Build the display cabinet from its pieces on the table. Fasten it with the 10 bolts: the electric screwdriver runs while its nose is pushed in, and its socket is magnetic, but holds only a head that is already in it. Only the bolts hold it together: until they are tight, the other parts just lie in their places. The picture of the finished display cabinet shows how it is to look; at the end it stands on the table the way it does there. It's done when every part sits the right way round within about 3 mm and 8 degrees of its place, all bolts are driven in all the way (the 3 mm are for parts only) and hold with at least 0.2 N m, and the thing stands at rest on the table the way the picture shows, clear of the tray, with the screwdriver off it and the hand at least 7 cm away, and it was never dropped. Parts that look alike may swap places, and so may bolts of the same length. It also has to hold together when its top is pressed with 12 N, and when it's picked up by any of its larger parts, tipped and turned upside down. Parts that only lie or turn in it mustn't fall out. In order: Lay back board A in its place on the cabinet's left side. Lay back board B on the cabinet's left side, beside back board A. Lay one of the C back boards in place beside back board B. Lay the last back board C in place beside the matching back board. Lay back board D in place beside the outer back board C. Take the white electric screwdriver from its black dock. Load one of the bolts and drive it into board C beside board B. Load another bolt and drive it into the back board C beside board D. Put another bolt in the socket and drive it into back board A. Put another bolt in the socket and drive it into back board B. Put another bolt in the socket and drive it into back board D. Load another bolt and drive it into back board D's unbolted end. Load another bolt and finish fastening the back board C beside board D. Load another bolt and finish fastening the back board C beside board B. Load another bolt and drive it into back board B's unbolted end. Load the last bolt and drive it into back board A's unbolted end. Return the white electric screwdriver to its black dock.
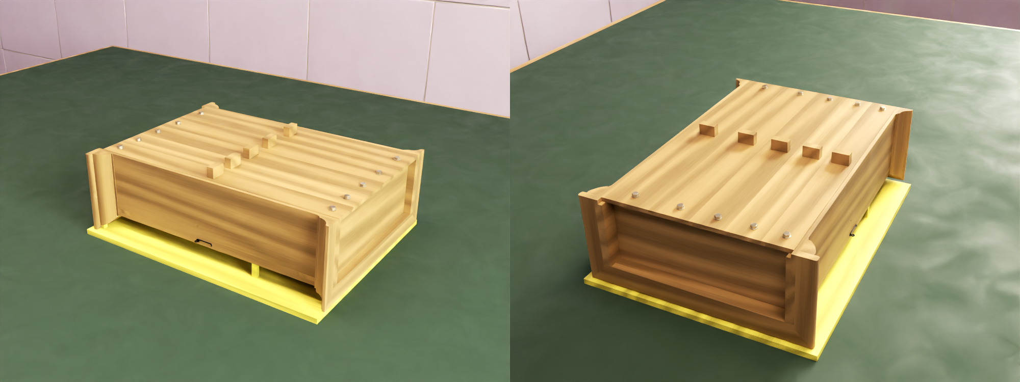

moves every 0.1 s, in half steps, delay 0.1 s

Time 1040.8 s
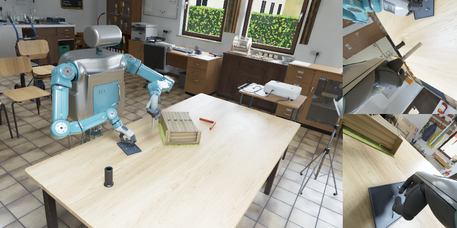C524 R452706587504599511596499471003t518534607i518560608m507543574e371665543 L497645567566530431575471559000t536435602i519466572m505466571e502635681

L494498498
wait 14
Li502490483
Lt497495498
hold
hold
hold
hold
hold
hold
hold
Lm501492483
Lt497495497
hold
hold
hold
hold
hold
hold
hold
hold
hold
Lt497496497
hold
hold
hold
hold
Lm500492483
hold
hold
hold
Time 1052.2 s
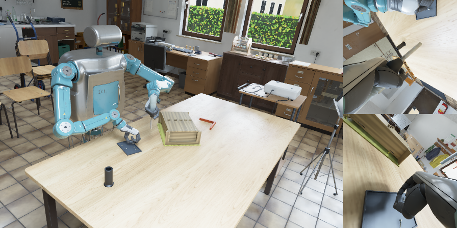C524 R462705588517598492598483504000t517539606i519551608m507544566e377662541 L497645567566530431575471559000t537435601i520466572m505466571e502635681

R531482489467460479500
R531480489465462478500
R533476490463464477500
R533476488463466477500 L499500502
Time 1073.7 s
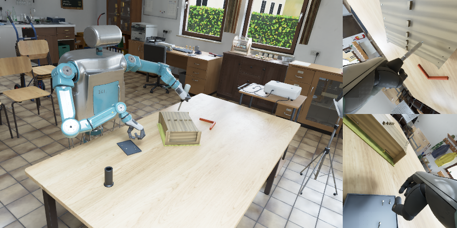C524 R464696583501600498600499492004t518533607i518561608m506544574e381665546 L548651675564541565454453575000t537434601i519466572m505466571e491620730

R487520494538532494500 L552504591502462507500t497497499
R487526496534530492500 L547506583501464504500
R489536496525522495500 L538516565501470504500
R492538498514514496500 L525524544501480504500
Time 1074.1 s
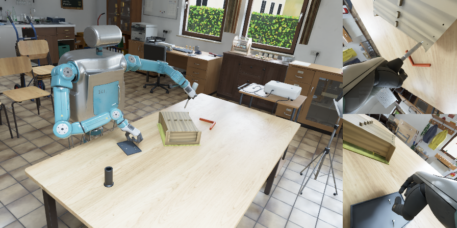C524 R462702583507597522596499471004t518533607i518561608m506544574e371669549 L558653693543542580437450560000t536435601i519466572m505466571e490618732

R494532498 L513530519
R496520499 L501524503498498499500
L499512497
hold
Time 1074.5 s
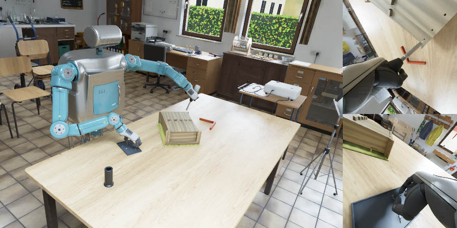C524 R461707583509597523595499468004t518533607i518561608m506544574e368670550 L559658696539542582435450557000t536435602i519466572m505466571e490620731

R500500500
L498498499497500501500
hold
Lt498497499
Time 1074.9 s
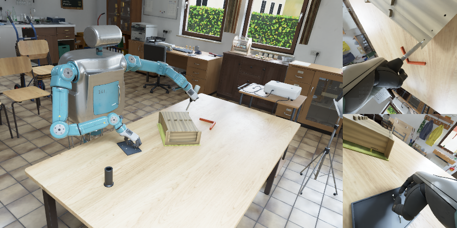C524 R461707583509597523595499468004t518533607i518561608m506544574e368670550 L559658696539542582435450557000t536435602i519466572m505466571e490619731

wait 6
Lt497497498
hold
hold
hold
hold
hold
Lt498496498
hold
Li502491482
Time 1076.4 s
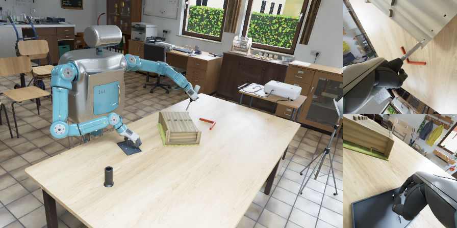C524 R461707583509597523595499468004t518533607i518561608m506544574e368670550 L559658696539542582435450557000t537435602i519466572m505466571e490619731

hold
hold
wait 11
L498502499
L499506497
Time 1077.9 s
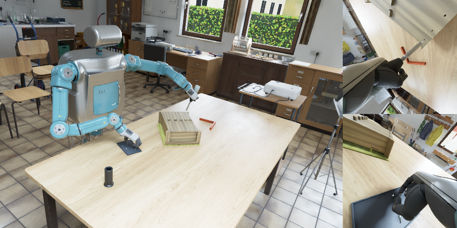C524 R461707583509597523595499468004t518533607i518561608m506544574e368670550 L559658696539542582435450557000t537435602i519466572m505466571e490619731

L497506497
L499504497t497497498
L501502498
L501502498
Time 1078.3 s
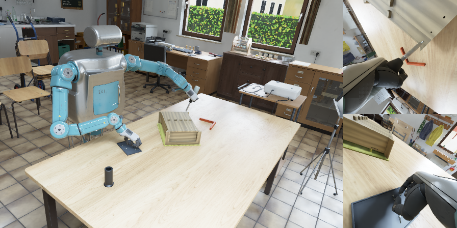C524 R461707583509597523595499468004t518533607i518561608m506544574e368670550 L559660695539542582435450557000t537435601i519466572m505466571e490620731

L500502500m501492484
L500498500
Li502490483
hold
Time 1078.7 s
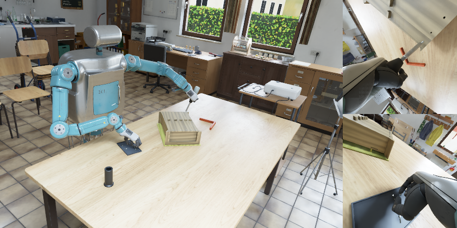C524 R461707583509597523595499468004t518533607i518561608m506544574e368670550 L559660695539543582435450557000t536435601i519466572m506466571e490620731

hold
Lt497497499
hold
hold
hold
hold
hold
Lt498496498
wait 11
Li503490483
hold
hold
L500496500
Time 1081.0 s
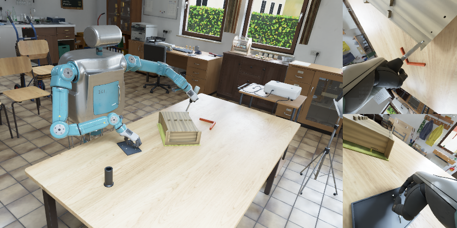C524 R461707583509597523595499468004t518533607i518561608m506544574e368670550 L559660695539542582435450557000t537435601i520466572m506466571e490620731

hold
L499498502
L497500501
L498502499
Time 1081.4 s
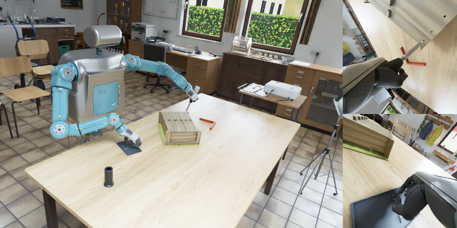C524 R461707583509597523595499468004t518533607i518561608m506544574e368670550 L559660696539542582435450557000t537435601i520466572m506466571e490620731

L498502499
L498504499
L500498500i502490483
Lt497495498
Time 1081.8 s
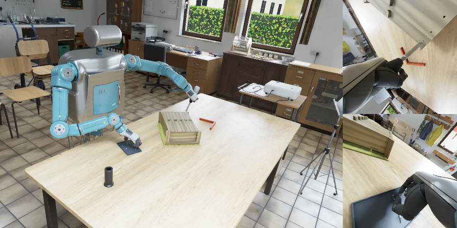C524 R461707583509597523595499468004t518533607i518561608m506544574e368670550 L559660696539543581435450558000t537435601i520466572m506466571e490620731

hold
hold
Lm500492483
hold
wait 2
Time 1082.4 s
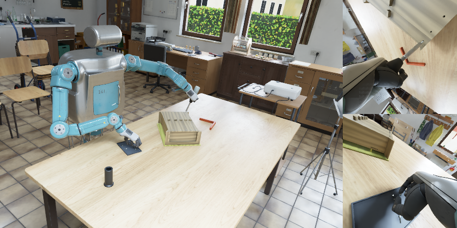C524 R461707583509597523595499468004t518533607i518561608m506544574e368670550 L559660696539542582435450557000t537435602i520466572m505466571e490620731

hold
hold
Lt497496497
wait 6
Lm501492484
Lt497496499
hold
hold
L498498499t497496498
L497496497
hold
L497498497
L499500497
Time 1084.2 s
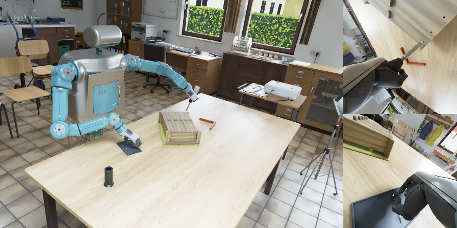C524 R461707583509597523595499468004t518533607i518561608m506544574e368670550 L559659695539542582435450557000t537435602i520466572m505466571e490620731

L500502500
L500502500
L500502500
L501502498
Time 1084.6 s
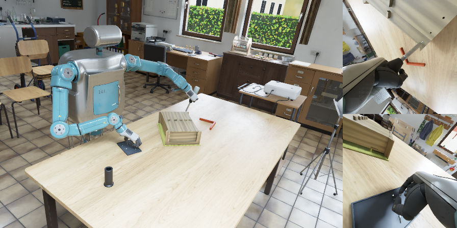C524 R461707583509597523595499468004t518533607i518561608m506544574e368670550 L559660695539542582435450557000t537435602i520466572m505466571e490620731

L500502500t498496497
L500502500
L498498499
hold
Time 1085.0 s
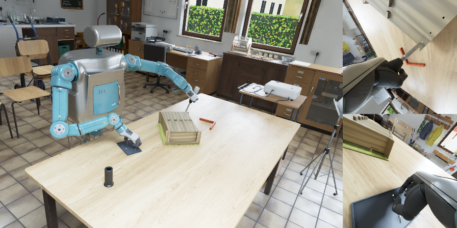C524 R461707583509597523595499468004t518533607i518561608m506544574e368670550 L559661695539543581436450557000t537435601i519466572m505466571e490620731

L501498498
hold
hold
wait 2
L498498499499500497500
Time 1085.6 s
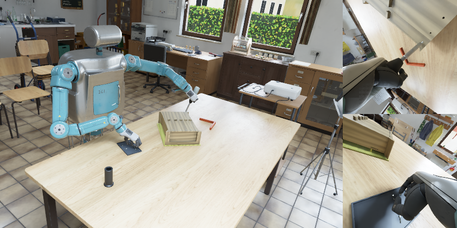C524 R461707583509597523595499468004t518533607i518561608m506544574e368670550 L559661695539542582435450557000t537434601i519466572m505466571e490620731

L490494499497500489500
L479490499498500480500
L473488499498500474500t497497499
L471488499499498470500
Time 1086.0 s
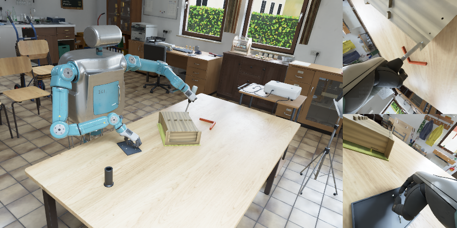C524 R461707583509597523595499468004t518533607i518561608m506544574e368670550 L555659695545537581430459558000t537435601i519466572m505466571e488618734

L471490499499498472500
L473494499499500477500i502490484
L483502501499500485500
L496508501
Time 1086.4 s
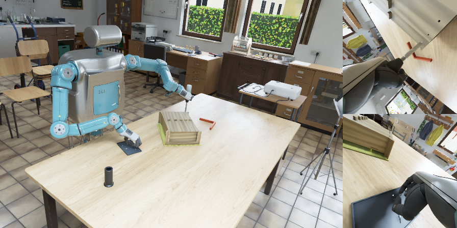C524 R461707583509597523595499468004t518533607i518561608m506544574e368670550 L550657695551529581424472558000t537435602i519466572m505466571e487618736

L500510500
L501512498
L503514499
L500512500
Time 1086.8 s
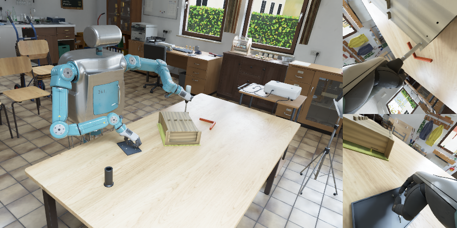C524 R461707583509597523595499468004t518533607i518561608m506544574e368670550 L550659695551529581423472558000t536435602i519466572m505466571e487618736

L500510500t497496498
hold
L501510498
hold
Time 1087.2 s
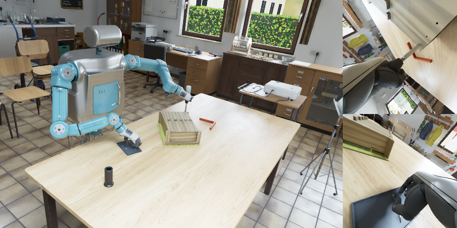C524 R461707583509597523595499468004t518533607i518561608m506544574e368670550 L550659695551530581424472558000t536435602i519466572m505466571e486618736

hold
L499510497
hold
hold
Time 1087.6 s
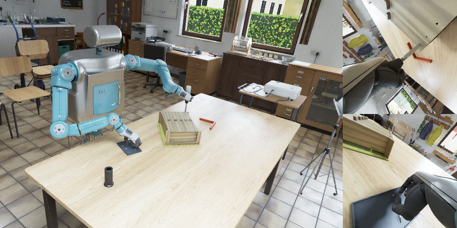C524 R461707583509597523595499468004t518533607i518561608m506544574e368670550 L550659695551530581423472558000t536435602i519466572m505466571e487619736

hold
L498510499
hold
Li503490483
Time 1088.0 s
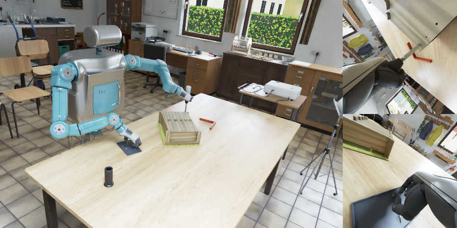C524 R461707583509597523595499468004t518533607i518561608m506544574e368670550 L550659695551530581423472558000t536435602i519466572m505466571e486618736

hold
hold
hold
Lt498496497
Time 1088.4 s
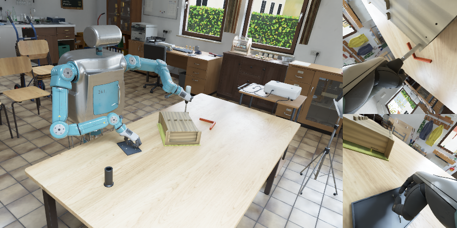C524 R461707583509597523595499468004t518533607i518561608m506544574e368670550 L550659695551530581423472558000t536435602i519466572m505466571e486619736

hold
Lm502492484
L499510497
L501510498
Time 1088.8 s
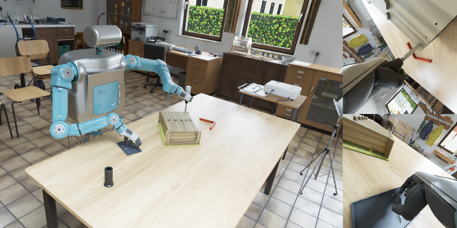C524 R461707583509597523595499468004t518533607i518561608m506544574e368670550 L550659695551530581423472558000t536434601i520466572m506466571e486619736

hold
Lt498496499
hold
hold
